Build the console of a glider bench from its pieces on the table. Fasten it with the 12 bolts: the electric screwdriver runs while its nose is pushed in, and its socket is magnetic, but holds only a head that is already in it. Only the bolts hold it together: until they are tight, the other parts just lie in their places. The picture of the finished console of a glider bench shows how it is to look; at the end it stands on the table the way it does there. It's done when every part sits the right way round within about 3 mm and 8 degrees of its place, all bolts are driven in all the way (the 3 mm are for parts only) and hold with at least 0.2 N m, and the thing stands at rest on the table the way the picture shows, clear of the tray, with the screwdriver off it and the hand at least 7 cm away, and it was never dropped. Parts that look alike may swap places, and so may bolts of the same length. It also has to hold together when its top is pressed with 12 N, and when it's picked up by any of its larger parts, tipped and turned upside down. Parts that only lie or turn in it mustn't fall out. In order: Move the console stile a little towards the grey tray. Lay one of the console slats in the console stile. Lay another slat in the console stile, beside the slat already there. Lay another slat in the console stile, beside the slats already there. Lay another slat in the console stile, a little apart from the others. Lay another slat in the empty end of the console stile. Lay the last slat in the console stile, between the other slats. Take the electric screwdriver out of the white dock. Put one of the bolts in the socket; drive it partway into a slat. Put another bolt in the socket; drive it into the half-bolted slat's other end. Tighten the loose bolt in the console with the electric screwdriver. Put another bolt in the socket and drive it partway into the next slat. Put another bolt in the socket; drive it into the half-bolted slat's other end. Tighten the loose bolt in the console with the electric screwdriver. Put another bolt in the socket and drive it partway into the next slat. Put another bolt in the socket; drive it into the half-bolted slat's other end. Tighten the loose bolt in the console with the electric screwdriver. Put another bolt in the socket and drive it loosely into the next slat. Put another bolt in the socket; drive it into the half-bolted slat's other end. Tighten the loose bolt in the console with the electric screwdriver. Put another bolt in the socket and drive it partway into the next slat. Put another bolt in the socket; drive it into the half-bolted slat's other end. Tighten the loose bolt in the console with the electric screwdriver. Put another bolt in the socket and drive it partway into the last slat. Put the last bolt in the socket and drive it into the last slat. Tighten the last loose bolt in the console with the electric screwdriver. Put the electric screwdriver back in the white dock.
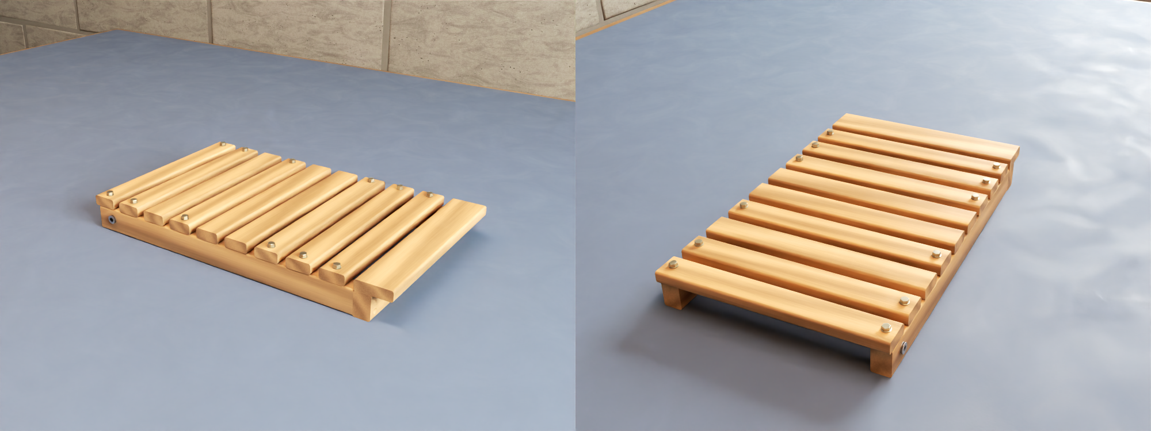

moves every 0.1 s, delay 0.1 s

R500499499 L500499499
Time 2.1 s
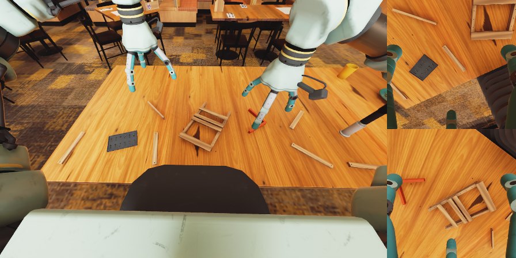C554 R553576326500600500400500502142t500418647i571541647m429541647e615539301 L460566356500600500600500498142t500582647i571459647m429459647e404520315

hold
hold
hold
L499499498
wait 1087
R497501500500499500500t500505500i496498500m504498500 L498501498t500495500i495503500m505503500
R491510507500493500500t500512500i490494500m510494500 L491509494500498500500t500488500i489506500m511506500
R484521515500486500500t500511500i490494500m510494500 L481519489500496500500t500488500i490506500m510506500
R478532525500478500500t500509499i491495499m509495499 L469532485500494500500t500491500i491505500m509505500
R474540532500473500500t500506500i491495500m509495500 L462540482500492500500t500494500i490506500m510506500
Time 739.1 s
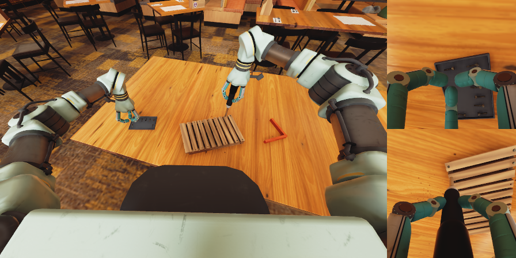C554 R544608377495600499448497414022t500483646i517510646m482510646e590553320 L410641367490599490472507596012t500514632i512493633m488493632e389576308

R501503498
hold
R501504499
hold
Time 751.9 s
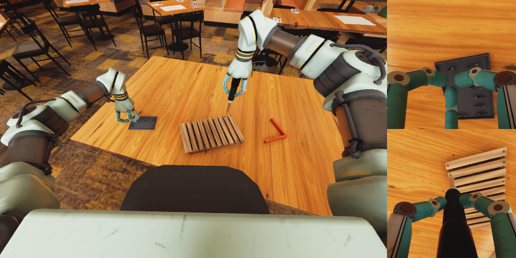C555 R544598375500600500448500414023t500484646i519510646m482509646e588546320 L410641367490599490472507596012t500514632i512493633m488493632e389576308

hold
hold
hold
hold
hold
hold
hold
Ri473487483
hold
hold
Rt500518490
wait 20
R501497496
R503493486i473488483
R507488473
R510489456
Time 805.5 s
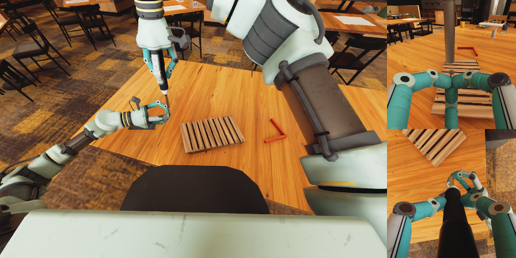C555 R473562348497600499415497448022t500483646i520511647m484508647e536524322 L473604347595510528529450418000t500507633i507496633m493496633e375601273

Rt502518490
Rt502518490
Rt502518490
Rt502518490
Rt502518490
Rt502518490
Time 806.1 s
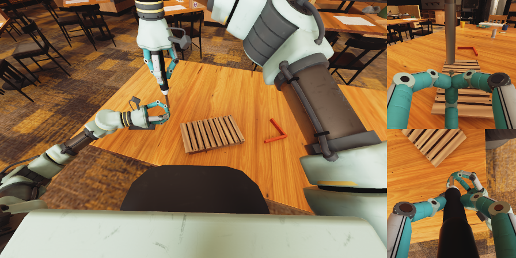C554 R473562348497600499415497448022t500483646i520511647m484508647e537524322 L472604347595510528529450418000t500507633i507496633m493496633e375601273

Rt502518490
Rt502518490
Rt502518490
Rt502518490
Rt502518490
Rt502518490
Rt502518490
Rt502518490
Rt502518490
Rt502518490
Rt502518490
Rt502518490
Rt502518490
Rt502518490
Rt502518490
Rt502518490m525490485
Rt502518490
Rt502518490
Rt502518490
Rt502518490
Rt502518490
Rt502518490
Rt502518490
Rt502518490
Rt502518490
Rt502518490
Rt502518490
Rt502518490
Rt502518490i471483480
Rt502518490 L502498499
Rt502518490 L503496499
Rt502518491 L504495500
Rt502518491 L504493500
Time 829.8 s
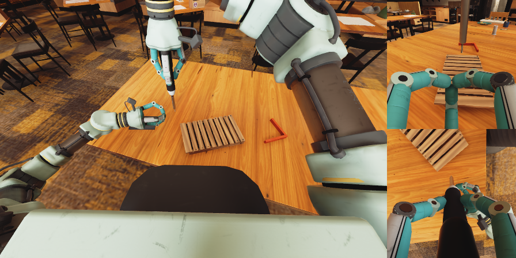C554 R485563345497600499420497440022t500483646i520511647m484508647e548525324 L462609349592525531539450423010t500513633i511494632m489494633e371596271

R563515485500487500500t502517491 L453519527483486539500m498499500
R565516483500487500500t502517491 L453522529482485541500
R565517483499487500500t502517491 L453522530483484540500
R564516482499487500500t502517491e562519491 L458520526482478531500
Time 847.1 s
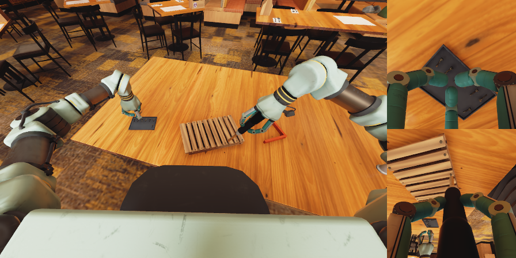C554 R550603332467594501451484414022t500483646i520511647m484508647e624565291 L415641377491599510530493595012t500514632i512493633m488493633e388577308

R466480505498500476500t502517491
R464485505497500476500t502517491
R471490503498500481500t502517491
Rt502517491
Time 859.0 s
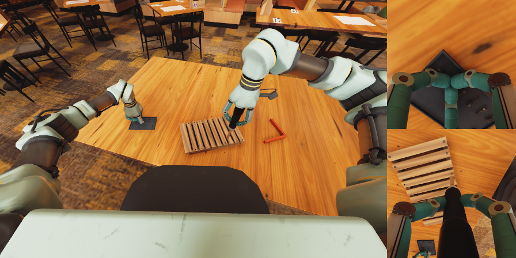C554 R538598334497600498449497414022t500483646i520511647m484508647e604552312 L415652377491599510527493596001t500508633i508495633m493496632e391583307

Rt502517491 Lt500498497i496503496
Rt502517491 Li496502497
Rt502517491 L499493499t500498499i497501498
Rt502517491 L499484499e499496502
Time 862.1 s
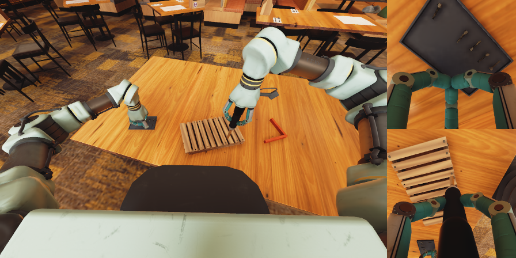C554 R538597334497600498448497414022t500483646i520511647m484508647e604552311 L434645356496600505532497595001t500508632i508496632m493496632e386582304

Rt502517491 L543504454495504496500
Rt502517491 L534506462496504497500
Rt502517491 L524508473
Rt502517491 L515509484
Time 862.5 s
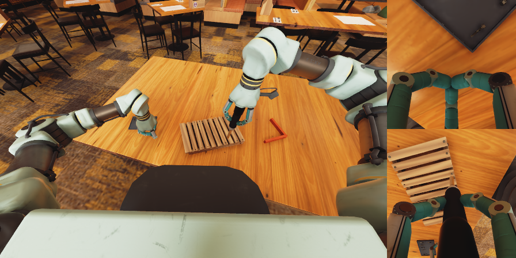C554 R538597334497600498449497414022t500483646i520511647m484508647e604552311 L445648344499600501536500593001t500508632i508496632m493496632e388585303

Rt502517491 L509510490499501499500i495502497
Rt502517491 L504510495
Rt502517491 L502510497t500498499i496502498m505503496
Rt502517491 L500507498t500499500i499501500m502501499
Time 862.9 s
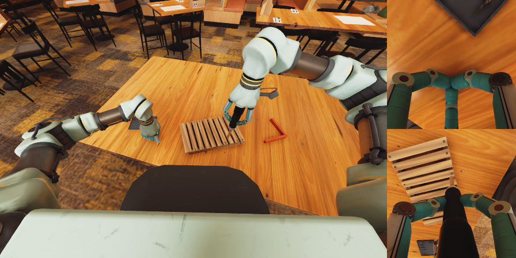C555 R538597334497600498449497414022t500483646i520511647m484508647e604552311 L446651343500600500536500593001t500508632i508496632m493496632e389588303

Rt502517491 Lt500501500i501500500m499500500
Rt502517491 Lt500502500i502499500m498499500
Rt502517491 Lt500504500i503498500m497498500
Rt502517491 L500499499t500505500i504497500m496497500
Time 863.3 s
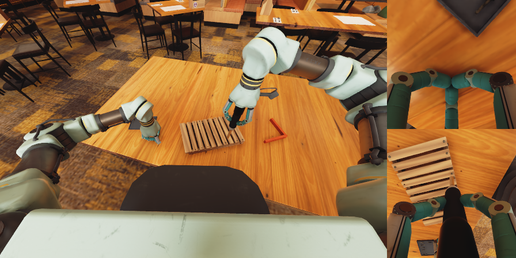C554 R538597334497600498449497414022t500483646i520511647m484508647e604552311 L446652343500600500537500593005t500510632i509495632m491495632e389588303

Rt502517491 Li503498500
Rt502517491
Rt502517491 Lt500501500m498499501
Rt502517491 Lt500501500
Rt502517491 L500496499
Rt502517491 L500489499500503500500
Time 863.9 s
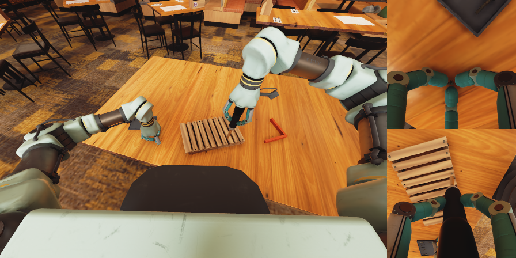C554 R538597334497600498449497414022t500483646i520511647m484508647e604552311 L446652343500600500536500593013t500515632i512493632m488493632e389588303

Rt502517491 L499483498500509500500e498493503
Rt502517491 L498482496500525500500
Rt502517491 L498486493500541500500
Rt502517491 L498489492500552500500
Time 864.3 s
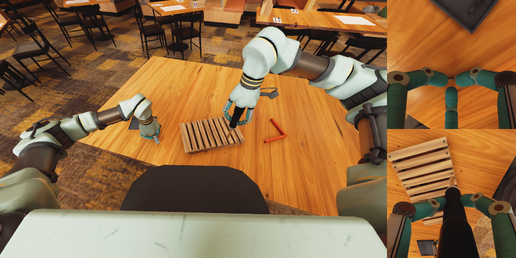C555 R538597334497600498448497414022t500483646i520511647m484508647e604551311 L446647342500600500557500582013t500515632i512493632m487493632e387584303

Rt502517491 L498491491500556500500
Rt502517491 L498491491500557500500
Rt502517491 L498491492500553500500
Rt502517491 L498493494500537500500
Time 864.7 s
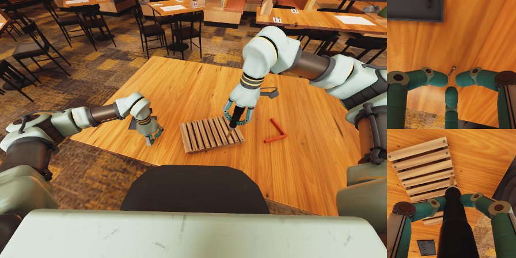C554 R538597334497600498449497414022t500483646i520511647m484508647e604551311 L445644339500600501595500531013t500515632i512493632m487493632e385577304

Rt502517491
Rt502517491
Rt502517491
Rt502517491
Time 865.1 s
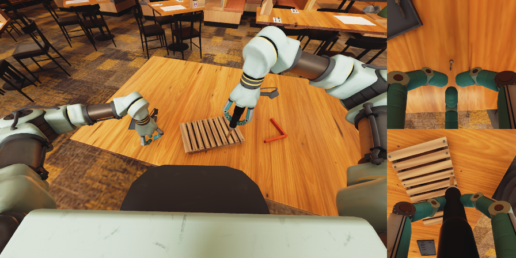C554 R538597334497600498449497414022t500483646i520511647m484508647e604551311 L445643339500600500599500515013t500515632i512493632m487493632e384575304

Rt502517491
Rt502517491
Rt502517491
Rt502517491
Rt502517491
Rt502517491
Rt502517491
Rt502517491
Rt502517491
Rt502517491
Rt502517491
Rt502517491
Rt502517491 L500499499500501500500
Rt502517491 L499507500500506499500
Rt502517491 L498516502499511499500
Rt502517491 L497521502499511499500
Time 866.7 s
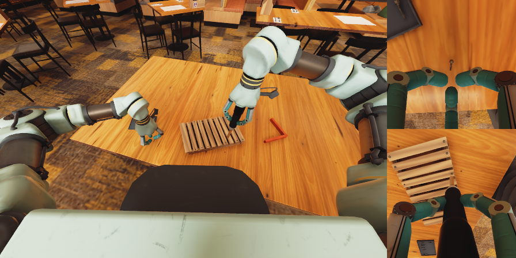C554 R538597334497600498449497414022t500483646i520511647m484508647e604551311 L445646339500600500599500510013t500515632i512493632m487493632e384576304

Rt502517491 L498518501500508500500
Rt502517491 L499514499
Rt502517491 L499510498
Rt502517491 L499506499
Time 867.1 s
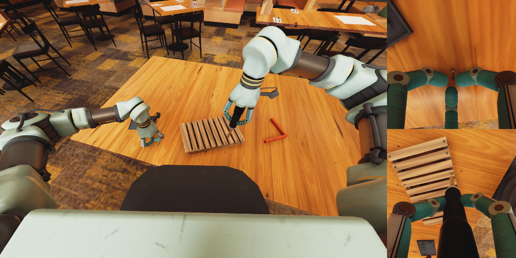C555 R538597334497600498449497414022t500483646i520511647m484508647e604551311 L444652339500600500600500503013t500515632i512493632m487493632e385579304

Rt502517491
Rt502517491 Lt500498501i498501501m502501501
Rt502517491 Lt500495501i496502501m504502501
Rt502517491
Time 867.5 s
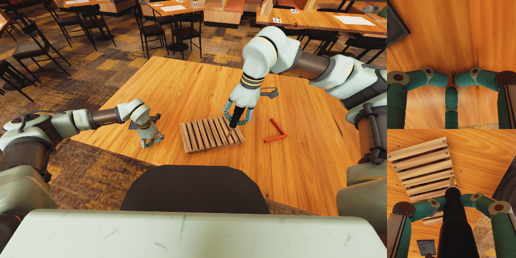C554 R538597334497600498449497414022t500483646i520511647m484508647e604551312 L444652340500600500600500503012t500514632i512493632m488493632e385579304

Rt502517491 Lt500495500i496503500m504503500
Rt502517491 Lt500495500i495503500m505503500
Rt502517491 L500502498t500495500
Rt502517491 Lt500501500i499500500m504502500
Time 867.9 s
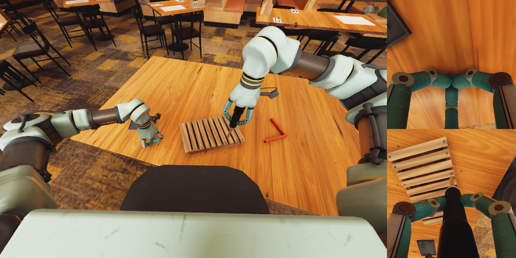C554 R538597334497600498448497414022t500483646i520511647m484508647e604551312 L444652340500600500600500503000t500508633i507496633m492496633e385579304

Rt502517491 Lt500499499i498502498m502501498
Rt502517491 Lt500497497i495503496m504503496
Rt502517491
Rt502517491 L500501498i496503497
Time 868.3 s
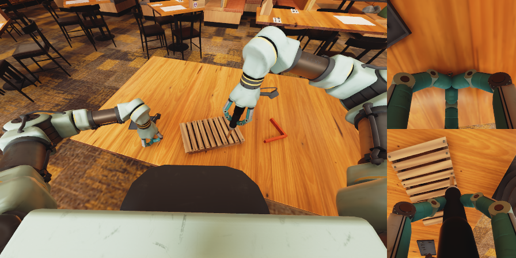C554 R538597334497600498449497414022t500483646i520511647m484508647e604551312 L444652340500600500600500503000t500508632i507496632m493496632e385579304

Rt502517491 L500493498
Rt502517491 L500482498
Rt502517491 L499473498
Rt502517491 L499470498
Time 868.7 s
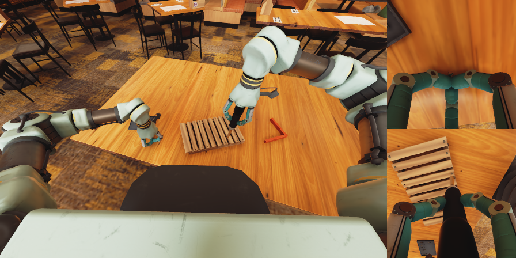C555 R538597334497600498449497414022t500483646i520511647m484508647e604551311 L444649339500600500600500503000t500508632i507496632m493496632e384577304

Rt502517491 L499478497
Rt502517491 L500487498
Rt502517491
Rt502517491
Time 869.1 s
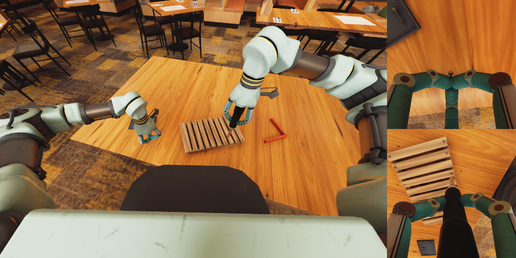C554 R538597334497600498449497414022t500483646i520511647m484508647e604551312 L444643339500600500600500503000t500508632i507496632m493496632e383574304

Rt502517491
Rt502517491
Rt502517491
Rt502517491
Rt502517491
Rt502517491
Rt502517491
Rt502517491
Rt502517491
Rt502517491
Rt502517491 Li497504497
Rt502517491
Rt502517491
Rt502517491
Rt502517491
Rt502517491
Rt502517491
Rt502517491
Rt502517491i470484480
Rt502517491
Rt502517492
Rt502517492
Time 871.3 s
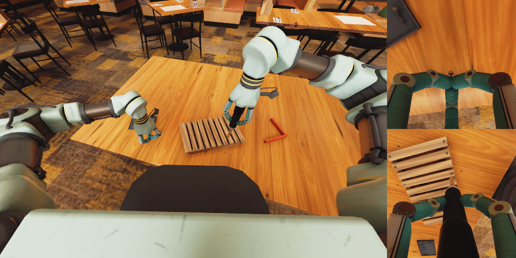C554 R538597334497600498449497414022t500483646i520511647m484508647e604551311 L444643339500600500600500503000t500508632i507496632m493496632e383574304

R500489498t502517491 L500491499
R501474498t502517491 L499477499
R501456499t502517491 L502465499505505495500
R499442499t502517491 L507461499514513487500
R489439500t502517491 L514463500523522478500
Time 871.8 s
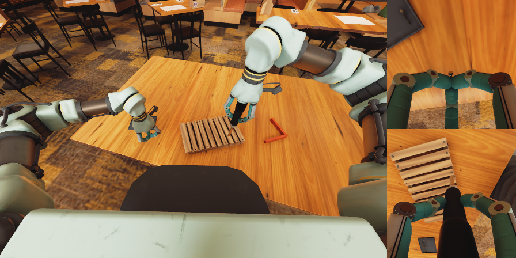C555 R538588334497600498448497414022t500483646i520511647m484508647e604544311 L444635339503600503600497501000t500508632i507496632m493496632e380570302

R473443503t502517491 L519466502529529472500
R456454506t502517491 L521467504532531469500
R443464509t502517491 L522468505532530468500
R439474510t502517491 L522468505530526466500
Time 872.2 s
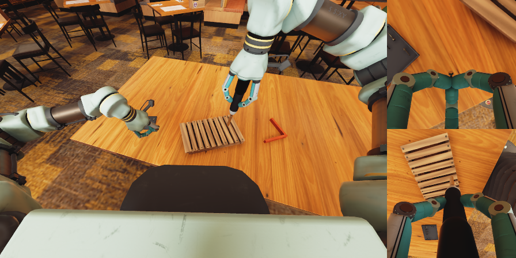C554 R529571336497600498449497414022t500483646i520511647m484508647e591531316 L451624341538589527590473465000t500508632i507496632m493496632e368572287

R441480510t502517491 L521469504525521464500i496503497
R445483510t502517491i471484480e444489516 L519471504521516463500e489522465
R448484511t502517491 L517473505518513463500e499535472
R448484511t502517491 L516475507517511464500e510552478
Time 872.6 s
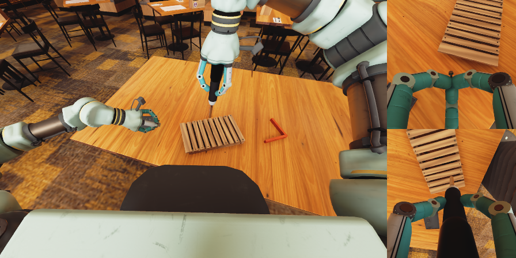C554 R509565339497600497449497414022t500483646i520511647m484508647e573527322 L460614342575557533562456435000t500508632i507496632m493496632e364578274

R445483512t502517491 L518478509516510466500e522566485
R442481513t502517491 L521481509515509468500
R440481512t502517491 L525486509511507476500
R441481510t502517491 L528492508506504485500
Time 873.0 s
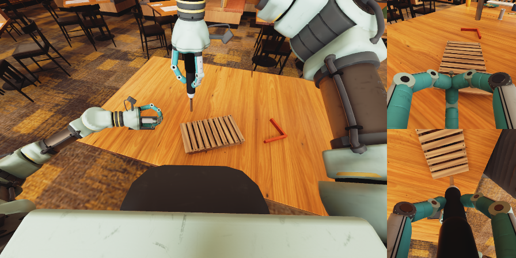C554 R488559344497600497449496414022t500483646i520511647m484508647e552521322 L468605345594516529533450420000t500508632i506496632m493496632e371598270

R451485507t502517491 L523496506
R464489505t502517491
R479499502t502517491 L506499500
R490509500t502517491
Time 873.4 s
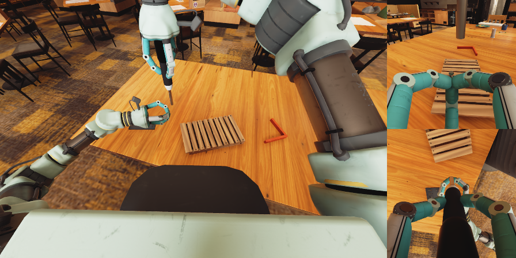C554 R474556347498600497448496414022t500483646i520511647m484508647e536517319 L473605347596510528529450418000t500508632i506496632m493496632e376603273

R497517499t502517491
R500519498t502517491
R501514498t502517491
R501507498501500500500t502517491
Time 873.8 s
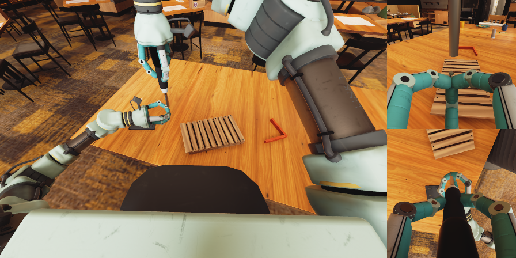C555 R472562347497600498449496414022t500483646i520511647m484508647e536522321 L473605347596510528529450418000t500508632i506496632m493496632e376603273

Rt502517491
Rt502517491
Rt502517491
Rt502517491
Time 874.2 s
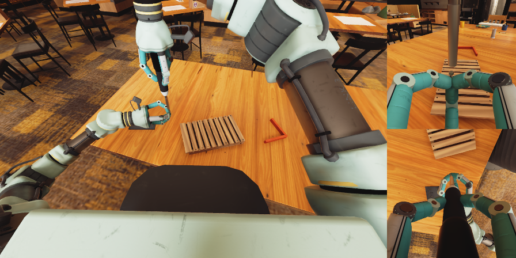C554 R472563347497600499449497414022t500483646i520511647m484508647e537522321 L473605347596510528529450418000t500508632i506496632m493496632e376603273

Rt502517491
Rt502517491
Rt502517491
Rt502517491
Rt502517491
Rt502517491
Rt502517491
Rt502517491
Rt502517491
Rt502517491
Rt502517491
Rt502517491
Rt502517491
Rt502517491
Rt502517491
Rt502517491
Rt502517491
Rt502517491
Rt502517491
Rt502517491
Rt502517491
Rt502517491
Rt502517491
Rt502517491
Rt502517491
Rt502517491
Rt502517491
Rt502517491
Rt502517490
Rt502517490
Rt502517491 L501497499
Rt502517491 L501495498
Rt502517491 L501492498
Rt502517491 L501492497
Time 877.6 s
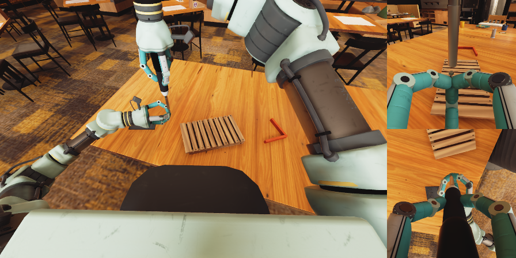C554 R472563347497600498449497414022t500483646i520511647m484508647e537522321 L473604347596510528529450419000t500508632i506496632m493496632e376602273

Rt502517491 L501492497
Rt502517491
Rt502517491
Rt502517491
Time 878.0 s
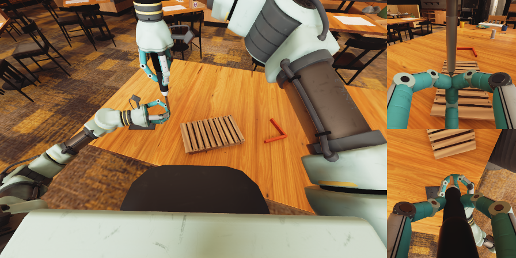C554 R472563347497600498449497414022t500483646i520511647m484508647e537522321 L473602347596510528529450418000t500508632i506496632m493496632e375602273

Rt502517491i471483480
Rt502517491
Rt502517491
Rt502517491
Rt502517491
Rt502517491
Rt502517491
Rt502517491
Rt502517491
Rt502517491
Rt502517491
Rt502517491
Rt502517491
Rt502517491
Rt502517491
Rt502517491
Rt502517491i471484480 L502498499
Rt502517491
Rt502517491 L502496499
Rt502517491 L501495499
Rt502517491 L501495499
